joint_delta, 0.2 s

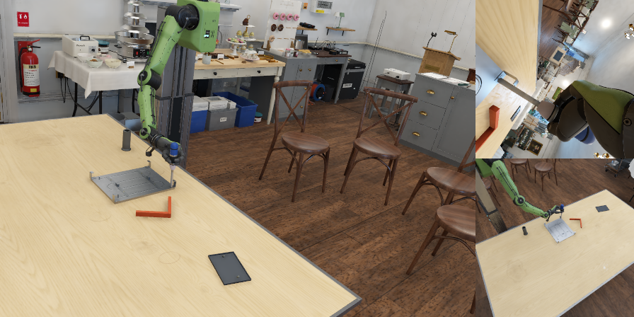R joints 1 32 42 41 -55, 492 -514 899, 75 -65 -10, 65 76 0, 10, tips 15 35 123, 22 61 124, 6 59 124, -11 44 56. Torso joints 871. Base. Camera 1656 -1620 1657, -55 73 -40, 75 65 15

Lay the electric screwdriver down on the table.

R510502498486505490t504526489i499486495m500491495r500499500 B500500500
